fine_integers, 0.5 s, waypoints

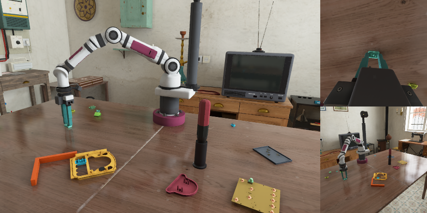R 280 -417 23, 0 0 -100, -25 -97 0, 27. Camera 1018 343 416, -89 -34 -30, -37 93 2
28005,-41740,2349,31170,-3921,-18,2689

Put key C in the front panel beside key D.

28151,-41718,2121,31162,-3913,-6,1290
